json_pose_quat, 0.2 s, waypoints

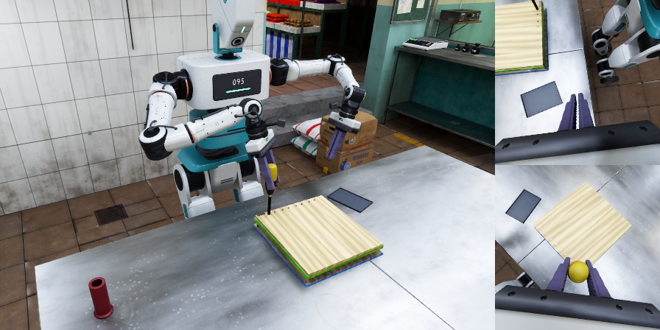R 456 -40 934, 28 20 -94, 58 -81 0, 37. L 330 334 889, 1 -34 -94, -100 0 -1, 6. Base. Camera 1297 -650 1555, -75 46 -47, 51 86 2
{"right": {"position": [0.456, -0.040, 0.934], "rotation": [0.052, -0.937, -0.302, -0.166], "gripper": 0.037}, "left": {"position": [0.330, 0.334, 0.889], "rotation": [0.119, 0.698, -0.696, 0.124], "gripper": 0.006}, "base": [0.000, 0.000, 0.000]}

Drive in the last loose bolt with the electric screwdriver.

{"right": {"position": [0.456, -0.041, 0.930], "rotation": [0.049, -0.938, -0.301, -0.163], "gripper": 0.027}, "left": {"position": [0.330, 0.333, 0.888], "gripper": 0.008}}
